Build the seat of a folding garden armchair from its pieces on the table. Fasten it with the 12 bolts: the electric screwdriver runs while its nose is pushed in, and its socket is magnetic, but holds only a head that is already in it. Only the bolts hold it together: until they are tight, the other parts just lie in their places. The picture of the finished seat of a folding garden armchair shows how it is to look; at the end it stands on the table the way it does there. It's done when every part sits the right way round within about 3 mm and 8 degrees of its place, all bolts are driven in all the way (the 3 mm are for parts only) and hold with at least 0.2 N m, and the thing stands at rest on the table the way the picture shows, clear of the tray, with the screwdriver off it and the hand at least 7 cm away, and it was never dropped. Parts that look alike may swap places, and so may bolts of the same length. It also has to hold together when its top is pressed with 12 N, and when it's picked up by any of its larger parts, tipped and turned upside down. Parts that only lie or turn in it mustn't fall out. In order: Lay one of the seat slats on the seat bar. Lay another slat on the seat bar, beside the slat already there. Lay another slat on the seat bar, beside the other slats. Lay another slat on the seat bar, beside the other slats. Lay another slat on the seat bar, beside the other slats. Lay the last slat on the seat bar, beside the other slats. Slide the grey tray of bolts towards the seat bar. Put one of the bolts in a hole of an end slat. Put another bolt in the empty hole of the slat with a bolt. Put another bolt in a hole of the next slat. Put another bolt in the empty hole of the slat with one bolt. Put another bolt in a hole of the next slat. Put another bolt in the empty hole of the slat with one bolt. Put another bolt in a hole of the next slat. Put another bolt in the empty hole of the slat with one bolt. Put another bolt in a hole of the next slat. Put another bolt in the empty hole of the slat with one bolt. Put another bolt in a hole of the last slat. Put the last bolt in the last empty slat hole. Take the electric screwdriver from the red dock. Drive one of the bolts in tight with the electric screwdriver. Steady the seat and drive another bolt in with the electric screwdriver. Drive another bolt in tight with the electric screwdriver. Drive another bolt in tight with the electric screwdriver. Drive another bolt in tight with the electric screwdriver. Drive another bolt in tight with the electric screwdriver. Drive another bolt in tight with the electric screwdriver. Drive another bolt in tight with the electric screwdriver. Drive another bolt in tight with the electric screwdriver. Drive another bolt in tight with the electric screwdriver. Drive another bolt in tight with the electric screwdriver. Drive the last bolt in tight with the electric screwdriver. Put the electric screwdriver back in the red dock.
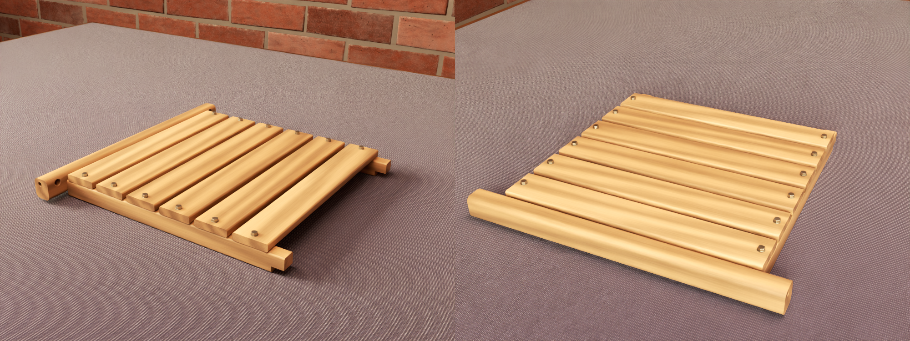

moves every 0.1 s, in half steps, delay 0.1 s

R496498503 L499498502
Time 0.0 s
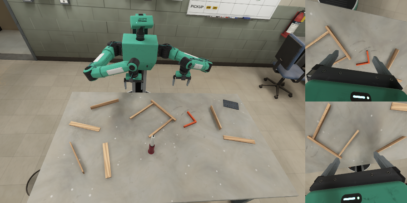C546 R480706483499600500400499495110e398690505 L575712507500600500600500505110e638697563

hold
R499498502 L496498503
hold
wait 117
R496494503
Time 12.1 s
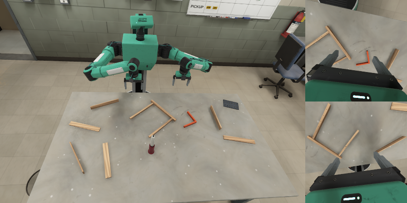C546 R480706483499600500400499495110e398690505 L575712507500600500600500505110e638697563

R499488502e497482501
R499478502e494462504
R496468503e493450505
R491470504499504502500e490456506
R484478505500508504500e487462507
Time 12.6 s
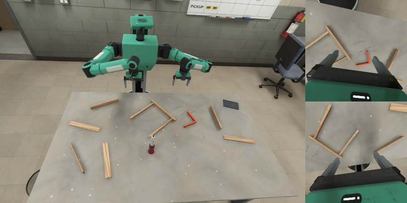C546 R479700483498600499400498497110e397680506 L575712507500600500600500505110e638697563

R470508510500518509500e477468511
R456532511500528513500e464464518
R442550513503536517500e457454523
R431558517505542521460e460448527
R424546522506548523460e465438529
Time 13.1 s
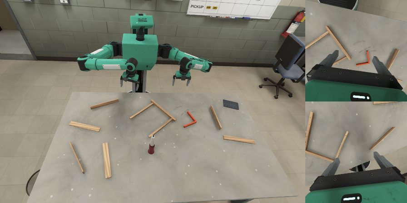C546 R467710486485599504404485524102e387669511 L575712507500600500600500505110e638697563

R419530526510552525460e472432533 L499498502
R418514530512554524460e477428536
R415510531514554525475e481432537
R416518529518554522500e477462528
R420532529520552519500
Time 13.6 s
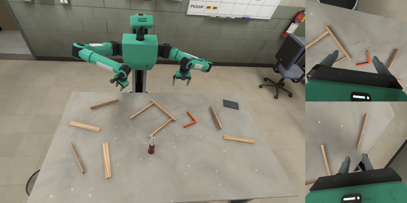C546 R445716493470592527433460562040e379652520 L575712508500600500600500505110e638697563

R427548528519548516500
R436562524518542514500
R454572519515532510500e479540496
R471582512510522507500
R486590506505512503500
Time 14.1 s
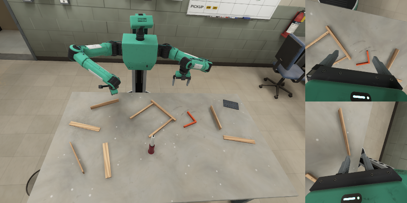C546 R430737498474582551464443574040e371662521 L575712507500600500600500505110e638696563

R494596504
R498594504
R500588504
R500574504
R499560502
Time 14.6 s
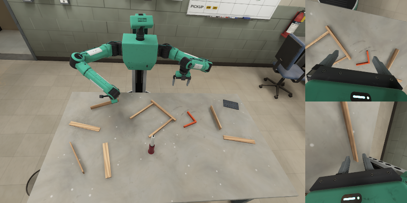C546 R430760499475582552464442573040e372675517 L575712507500600500600500505110e638697563

R499540502
R501522503
R501510503
hold
hold
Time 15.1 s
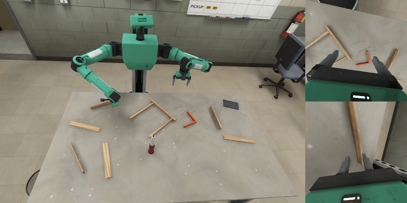C546 R430765499475582551464443574040e373679516 L575712507500600500600500505110e638697563

hold
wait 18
R496500503496500500500
R493502505488500496500
R486504511477500488500
R479506519464500482500
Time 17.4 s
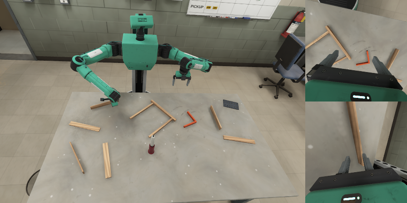C546 R429765500476585546463448577040e368678519 L575712507500600500600500505110e638697563

R474508525455500477500
R473510527449500476500
R477512522454500476500
R485514517464500482500e442510565
R490518511479502489500 Le497502496
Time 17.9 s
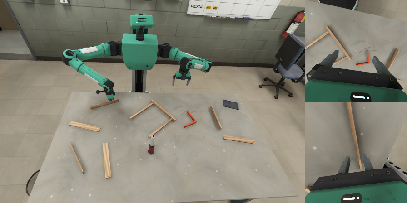C546 R423768505496600508456491589040e347678539 L575712508500600500600500505110e638697563

R494524508489500495500e486514515
R497524505
R498526504
R500516500
R499510502500500500460
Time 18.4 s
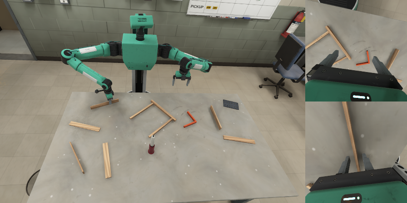C546 R422775506499600500456499590040e345681540 L575712507500600500600500505110e638697562

hold
R499500502
hold
hold
hold
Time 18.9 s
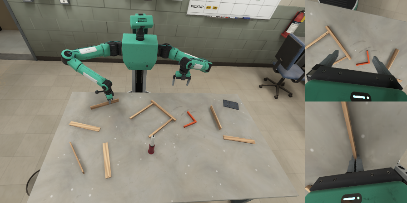C546 R422776506499600500456500590005e345682540 L575712507500600500600500505110e638697563

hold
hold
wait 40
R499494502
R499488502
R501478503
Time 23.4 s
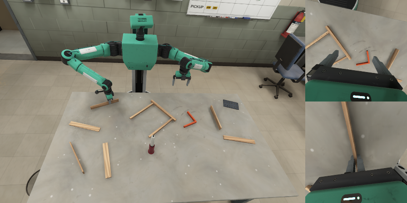C546 R422774506499600500456499590007e345681541 L575712507500600500600500505110e638697563

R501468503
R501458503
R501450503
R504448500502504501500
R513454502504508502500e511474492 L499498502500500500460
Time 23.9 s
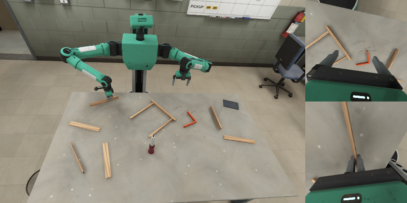C546 R422764507499600501457499590007e343678543 L575712507500600500600500505110e638697563

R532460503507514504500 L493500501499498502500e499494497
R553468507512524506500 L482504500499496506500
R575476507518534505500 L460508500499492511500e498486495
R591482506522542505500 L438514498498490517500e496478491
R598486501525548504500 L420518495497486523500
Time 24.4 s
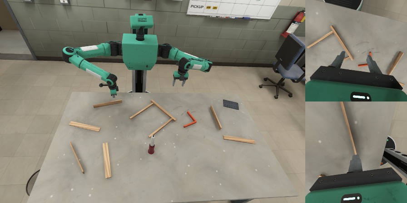C546 R439756507497599514482485597000e358670529 L566714507493600499599507510070e637694561

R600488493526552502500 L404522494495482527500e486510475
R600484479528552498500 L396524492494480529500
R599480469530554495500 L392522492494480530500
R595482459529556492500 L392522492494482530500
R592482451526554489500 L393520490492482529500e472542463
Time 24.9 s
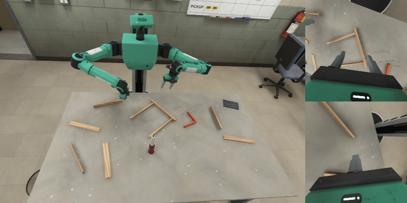C546 R468751499514590540533457584000e377674514 L537721504466594490590535527070e632699554

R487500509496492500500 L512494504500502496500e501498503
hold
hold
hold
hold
